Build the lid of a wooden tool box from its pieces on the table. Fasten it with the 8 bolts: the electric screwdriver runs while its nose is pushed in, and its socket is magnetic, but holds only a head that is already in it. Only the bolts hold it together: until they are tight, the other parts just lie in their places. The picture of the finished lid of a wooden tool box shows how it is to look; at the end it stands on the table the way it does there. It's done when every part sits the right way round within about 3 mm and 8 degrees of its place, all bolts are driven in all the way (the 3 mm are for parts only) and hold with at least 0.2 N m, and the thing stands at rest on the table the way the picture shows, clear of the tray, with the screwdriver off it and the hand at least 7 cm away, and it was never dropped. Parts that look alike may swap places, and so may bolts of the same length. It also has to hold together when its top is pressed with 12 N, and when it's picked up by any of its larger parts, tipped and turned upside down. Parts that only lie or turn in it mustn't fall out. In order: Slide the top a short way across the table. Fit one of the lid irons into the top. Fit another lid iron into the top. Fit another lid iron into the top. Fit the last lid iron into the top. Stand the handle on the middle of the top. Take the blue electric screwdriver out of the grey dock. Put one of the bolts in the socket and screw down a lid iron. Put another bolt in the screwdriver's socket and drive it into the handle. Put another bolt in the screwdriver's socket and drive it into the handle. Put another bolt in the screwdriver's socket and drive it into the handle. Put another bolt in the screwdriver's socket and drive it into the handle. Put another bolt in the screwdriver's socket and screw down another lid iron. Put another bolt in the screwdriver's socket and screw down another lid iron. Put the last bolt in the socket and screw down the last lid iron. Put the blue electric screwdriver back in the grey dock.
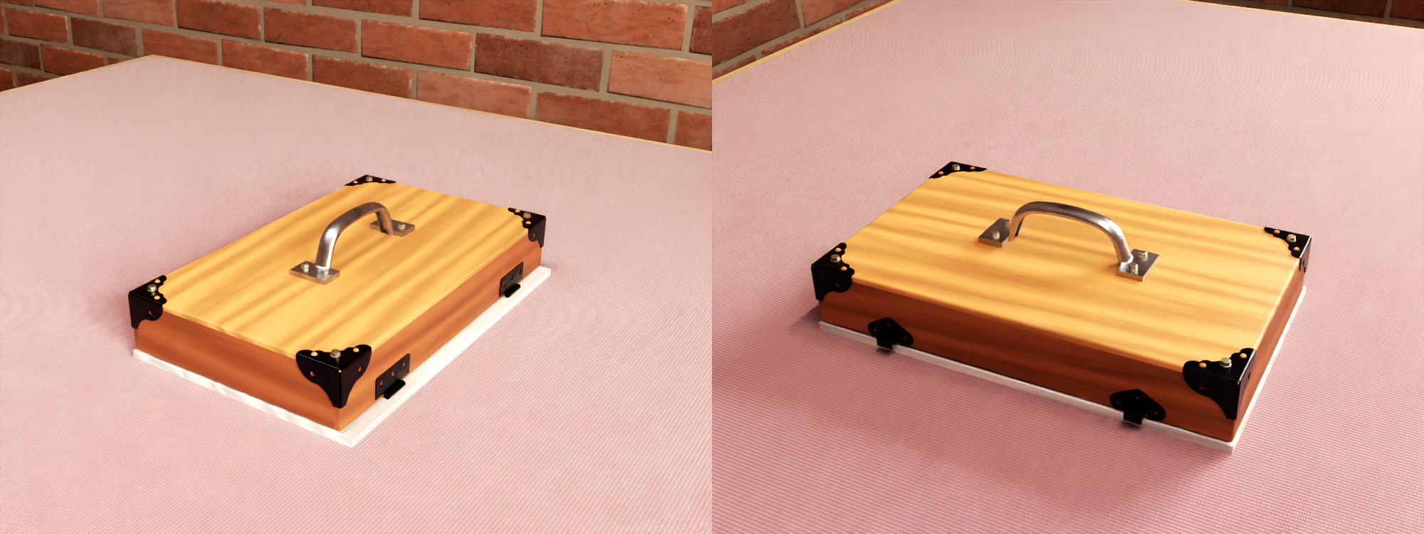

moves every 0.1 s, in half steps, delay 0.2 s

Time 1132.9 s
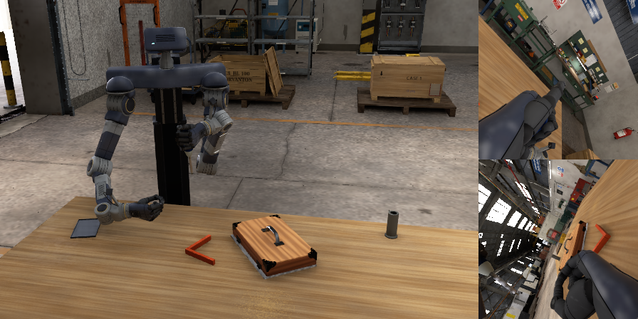C520 R424698679579476557560508420000t517540606i520551607m507545563r490543556l478542551e346692743 L435634684401506484484480597000t564404580i522467567m505467571r489468570l471455576e462692756

L537482504509468484500
L533482505508468485500
L530484505506468484500
L527486506503468481500
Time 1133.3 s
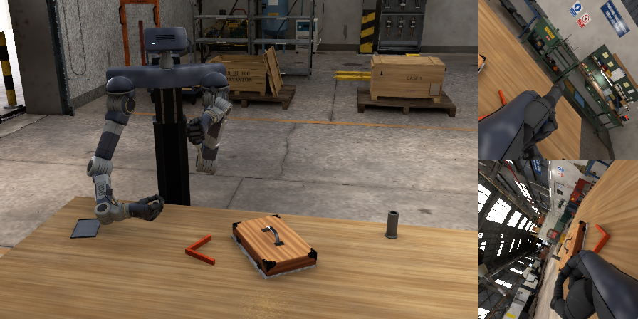C520 R424698679579476557560508420000t517540606i520551607m507545563r490543556l478542551e346692743 L444631684409518462459476588000t564404580i522467567m505467571r489468570l471455576e462688750

L527488503502468483500
L526490501502466483500
L524490503502466483500
L524490503501468484500
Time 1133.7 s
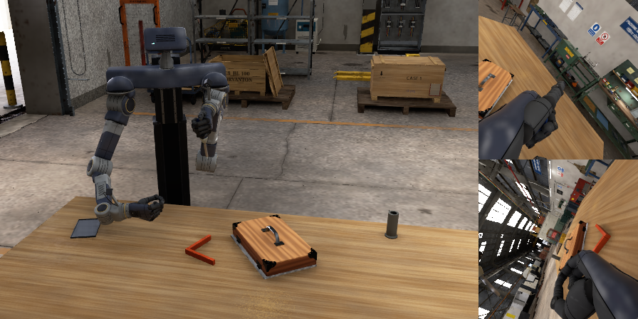C520 R424698679579476557560508420000t517540606i520551607m507545563r490543556l478542551e346692743 L451629683424528442436480574000t564404580i522467567m505467571r489468570l471455576e462685746

L524496503499468483500
L523500502498466485500
L521502503495466485500
L521504503492466485500
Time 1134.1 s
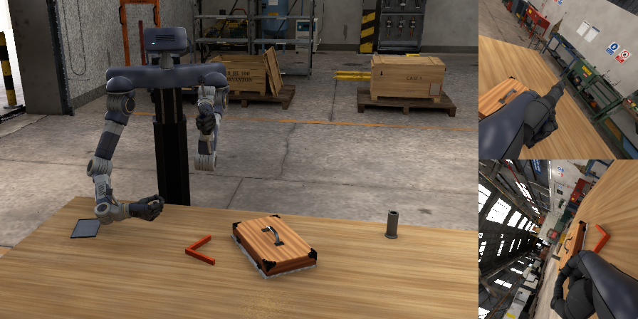C520 R424698679579476557560508420000t517540606i520551607m507545563r490543556l478542551e346692743 L458628682448536423416491553000t564404580i522467567m505467571r489468570l471455576e461685746

L523504502494466486500
L524506500494466486500m500496492
L524508500494466486500
L524512500492466488500
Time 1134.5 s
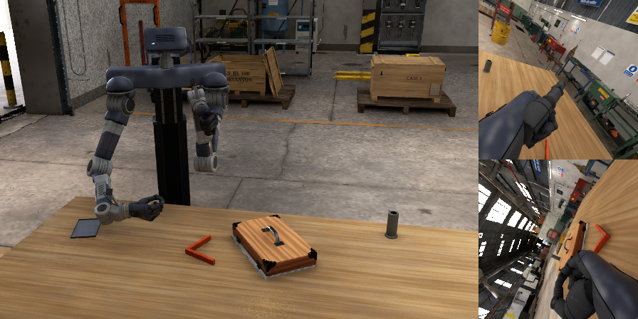C520 R424698679579476557560508420000t517540606i520551607m507545563r490543556l478542551e346692743 L463629682469535412406501533000t564404580i522467567m505467571r489468570l471455576e461689751

L527516500489468488500
L531520498488468489500
L531520498487466491500
L530522497487466491500
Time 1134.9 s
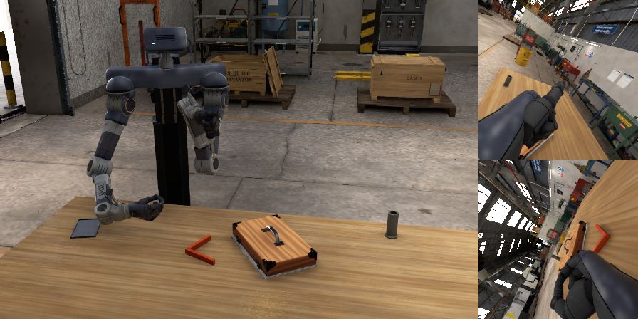C520 R424698679579476557560508420000t517540606i520551607m507545563r490543556l478542551e346692743 L469632681495530405401512508000t564404580i522467567m505467571r489468570l471455576e463694758

L530524497487468491500
L534524498485468492500
L537526498486468495500
L537528495486468498500
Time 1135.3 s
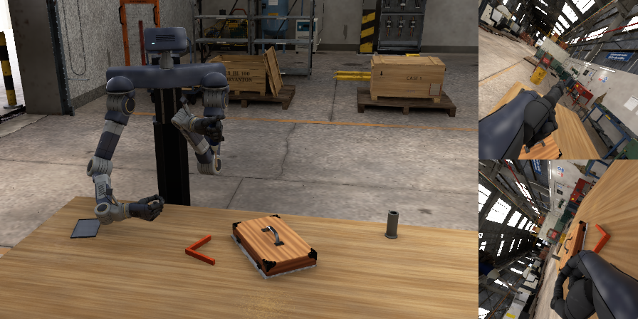C520 R424698679579476557560508420000t517540606i520551607m507545563r490543556l478542551e346692743 L477637680521519404403518482000t564404580i522467567m505467571r489469570l471455576e465697763

L537528495486468498500
L537528495486470498500
L535526497487474499500
L531522498489476501500
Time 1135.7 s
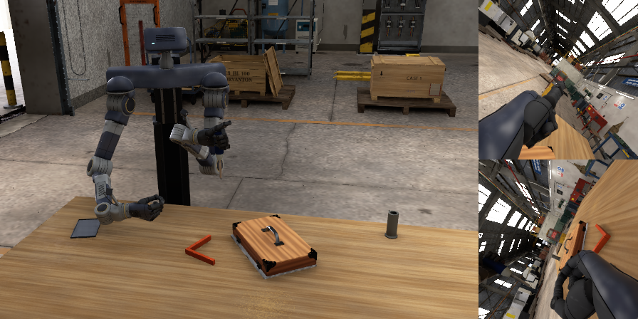C520 R424698679579476557560509420000t517540606i520551607m507545563r490543556l478542551e346692743 L486643679544506410411517458000t564404580i522467567m505467571r489469570l471455576e466697764

L527518497492480500500
L524514497492484500500
L518512498494486500500
L513508501496490502500
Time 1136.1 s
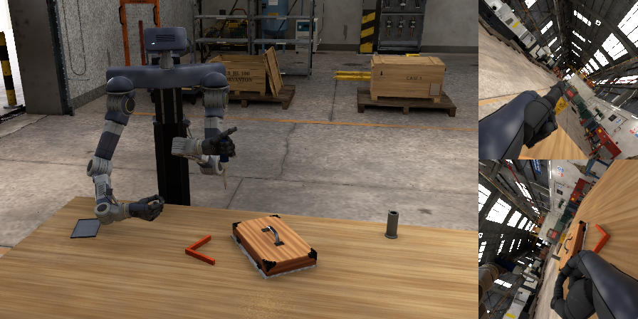C520 R424698679579476557560508420000t517540606i520551607m507545563r490543556l478542551e346692743 L493648678558498419420513442000t564404580i522467567m505467571r489469570l471455576e467696762

L507504501499494501500
hold
hold
hold
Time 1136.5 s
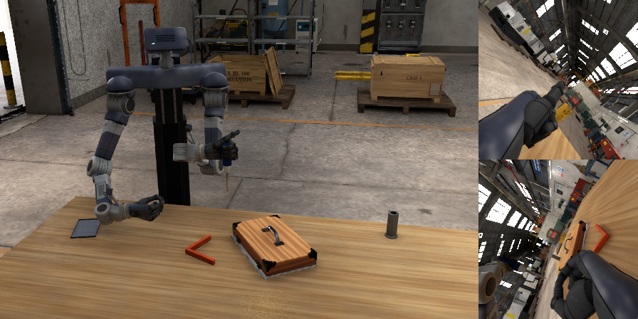C520 R424698679579476557560508420000t517540606i520551607m507545563r490543556l478542551e346692744 L495650677563495423424511436000t564404580i522467567m505467571r489469570l471455576e467695760

hold
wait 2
R500490503 L502498504500500500500
R500480503
R500476503 L500498503
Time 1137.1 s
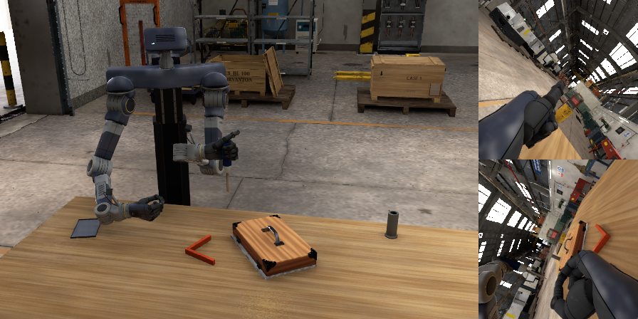C520 R424697679579476557560508420000t517540606i520551607m507545563r490543556l478542551e346692744 L495650677563495423424511436000t564404580i522467567m505467571r489469570l471455576e467695761

R500478503
R500486503
hold
hold
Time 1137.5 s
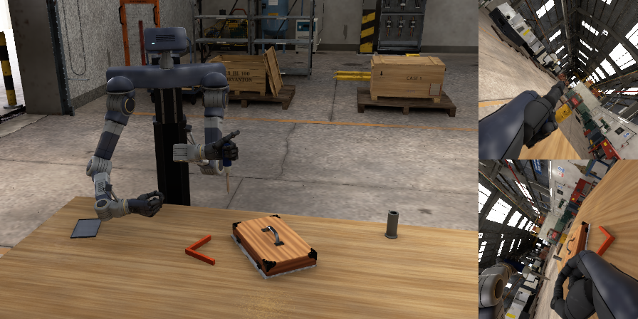C520 R424693679579476557560508420000t517540606i520551607m507545563r490543556l478542551e345692744 L495650677563495423424511436000t564404580i522467567m505467571r489469570l471455576e467695761

R501498501
hold
hold
R500498503
hold
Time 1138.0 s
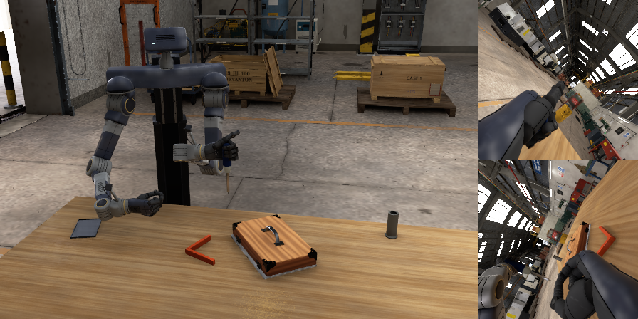C520 R424693679579476557560508420000t517540606i520551607m507545563r490543556l478542551e345692744 L495650677563495423424511436000t564404580i522467567m505467571r489469570l471455576e467695761

hold
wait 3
B502505500
B505514500
B510524500
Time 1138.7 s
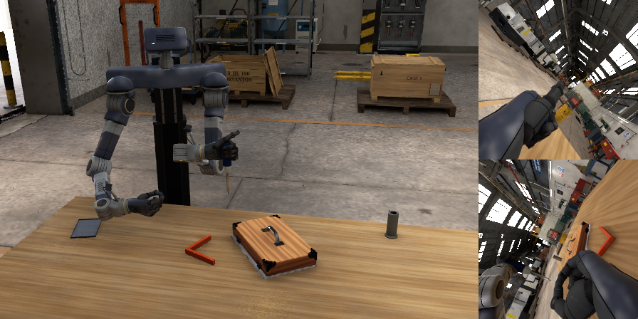C520 R424693679579476557560508420000t517540606i520551607m507545563r490543556l478542551e345692744 L495649677563495423424511436000t564404580i522467567m505467571r489469570l471455576e468695760

L513502501500500503500 B513533500
B517541500
B519548500
B522554499
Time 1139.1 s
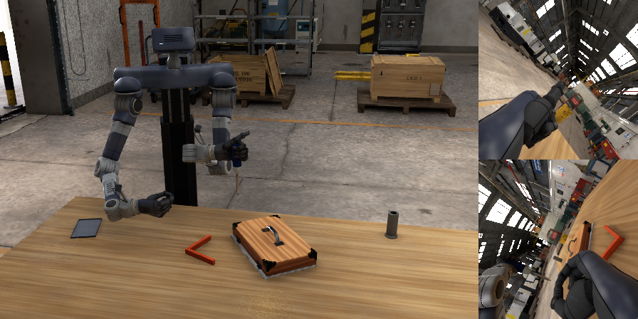C520 R439693676579476556560509420000t517540606i520551607m507545563r490543556l478542551e360692741 L510650674563495423424511436000t564404580i522467567m505467571r489469570l471455576e482695757

B523559499
B524561500
B525562500
B525562500
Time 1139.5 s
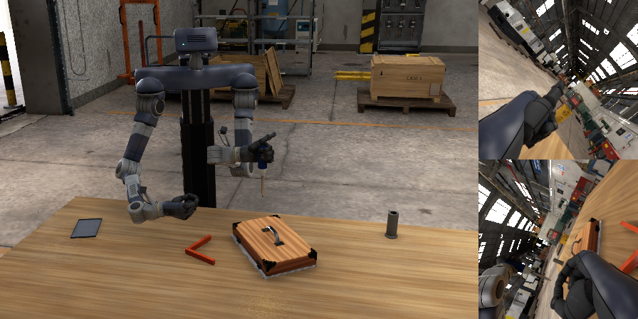C520 R465693670579476556560509420000t517540606i520551607m507545563r490543556l478542551e386692735 L537650668563495423423511437000t564404580i522467567m505467571r489469570l471455576e508695751

B524560500
B522556500
B520551499
L496496504 B518544499
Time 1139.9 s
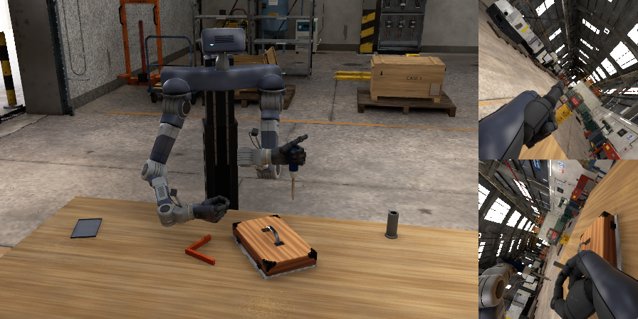C520 R493693664579476556560509420000t517540606i520551607m507545563r490543556l478542551e413692729 L565650662563495423423510437000t564404580i522467567m505467571r489469570l471455576e536695745

B515536500
B511528500
B507519500
B504509500
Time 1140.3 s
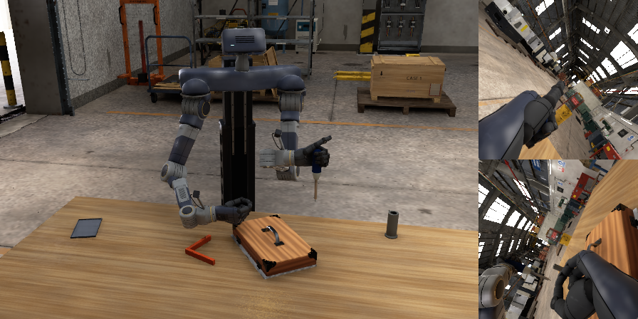C520 R511693660579476556559509420000t517540606i520551607m507545563r490543556l478542551e431692726 L582650658563495423423510437000t564404580i522467567m505467571r489469570l471455576e553695742

hold
hold
hold
hold
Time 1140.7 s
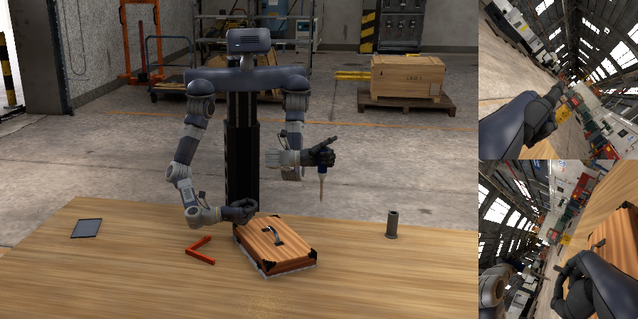C520 R512693660579476556559508420000t517540606i520551607m507545563r490543556l478542551e433692725 L583650658563495423423511437000t564404580i522467567m505467571r489469570l471455576e556695741

hold
hold
hold
hold
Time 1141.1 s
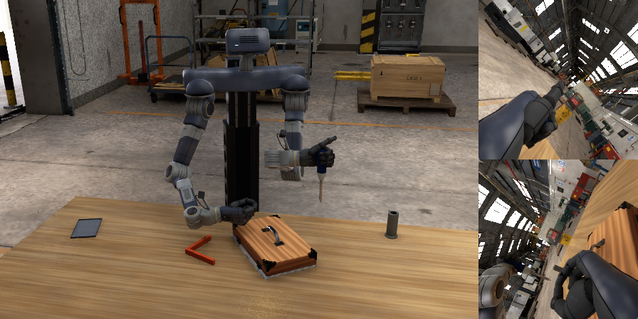C520 R513693660579476556559509420000t517540606i520551607m507545563r490543556l478542551e433692725 L584650658563495423423511437000t564404580i522467567m505467571r489469570l471455576e555695741

hold
hold
hold
hold
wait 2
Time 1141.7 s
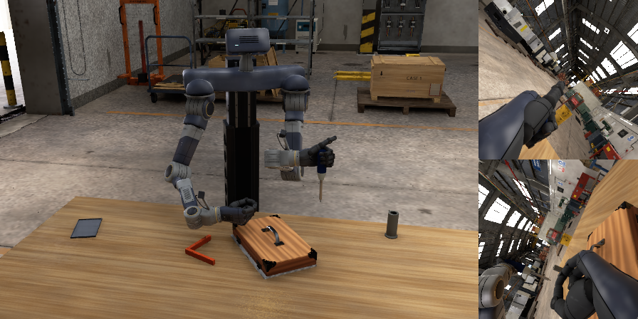C520 R512693660579476556559508420000t517540606i520551607m507545563r490543556l478542551e433692725 L584650658563495423423511437000t564404580i522467567m505467571r489469570l471455576e555695741

hold
hold
hold
hold
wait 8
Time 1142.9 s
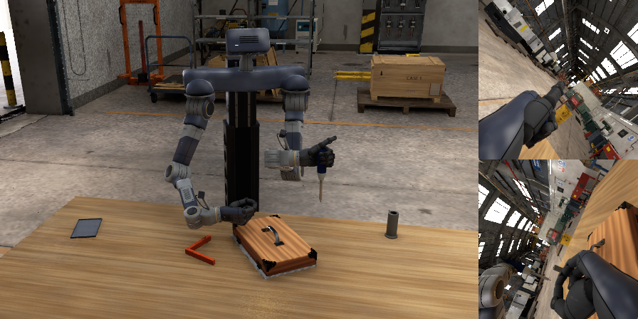C520 R512693660579476556559508420000t517540606i520551607m507545563r490543556l478542551e433692725 L584650658563495423423511437000t564404580i522467567m505467571r489469570l471455576e555695741

hold
hold
hold
hold
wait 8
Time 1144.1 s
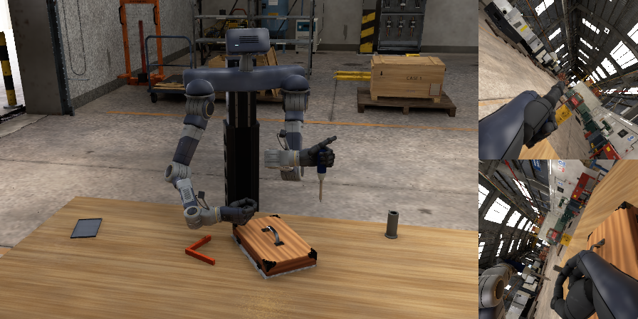C520 R512693660579476556559508420000t517540606i520551607m507545563r490543556l478542551e433692725 L584650658563495423423511437000t564404580i522467567m505467571r489469570l471455576e555695741

hold
hold
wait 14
R500496500 L500488503
R501492496501498501500 L500474500503502503500
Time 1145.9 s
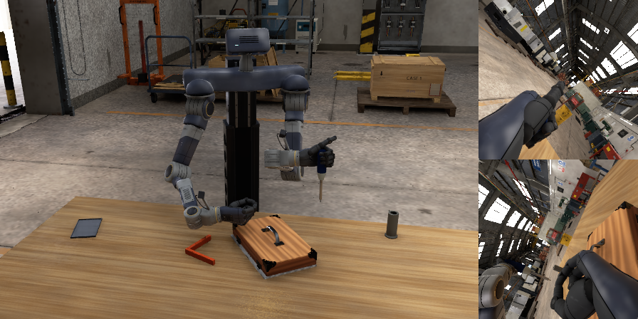C520 R512693660579476556559508420000t517540606i520551607m507545563r490543556l478542551e433692725 L584650658563495423423511437000t564404580i522467567m505467571r489469570l471455576e555695741

R503488494 L497474497509506502500
R501488496503498500500 L495486493514512505500
R500486494504498501500 L494496489520518507500
R501488493 L491498486525520509500
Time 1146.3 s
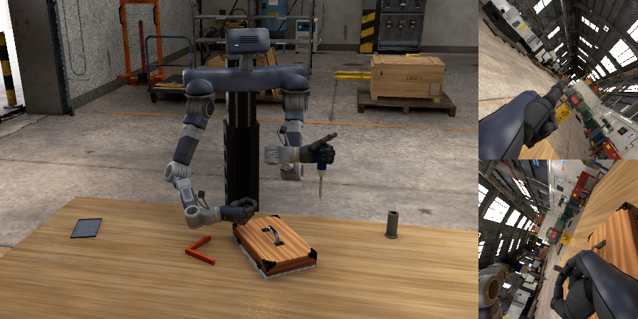C520 R513692658579476557560510421000t517540606i520551607m507545563r490543556l478542551e433691723 L583646657561499421421512440000t564404580i522467567m505467571r489469570l471455576e555695739

R501486493503498503500 L489498485527522508500
R501484490504496501500 L489496482529524510500
R502482489504496501500 L491496484529524510500
R502480489504496501500 L491496484527522508500
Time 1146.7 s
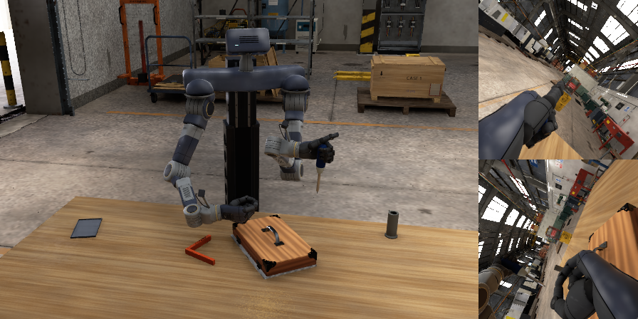C520 R513689656578475558562513423000t517540606i520551607m507545563r490543556l478542551e433689720 L580647652545520413411517458000t564404580i522467567m505467571r489469570l471455576e554694739

R501480490504496501500 L490496481525524509500
R501482490504496501500 L490498481523526507500
R502480489503496503500 L490500481522528509500
R502478486504496504500 L490498481520530510500
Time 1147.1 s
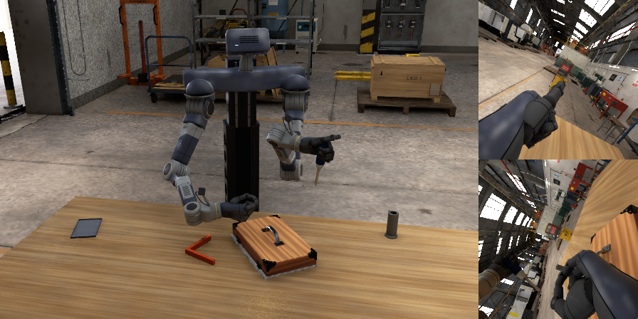C520 R513685653576474559564516425000t517540606i520551607m507545563r490543556l478542551e433686716 L578647648530537412405518475000t564404580i522467567m505467571r489469570l471455576e554692735

R501476484506496503500 L492498479519530509500
R502476486506496503500 L490498478520530507500
R503476484506496503500 L490500478517532508500
R503476484506496503500 L487500478516532509500
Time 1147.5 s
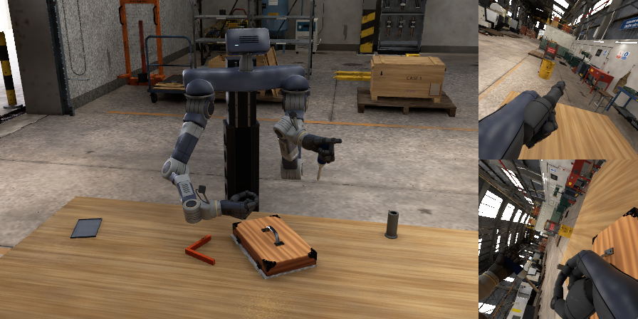C520 R513681650575473560566520427000t517540606i520551607m507545563r490543556l478542551e433683711 L575648642507551414401513500000t564404580i522468567m505467571r489469570l471455576e554690731

R502476486506496503500 L489502477513532509500t499500500
R501478487506496503500 L487500475510534509500t497499500
R501478487506496503500 L487502475508534509500t496498500
R502478489503496503500e501474474 L489500474505534510500t495498499
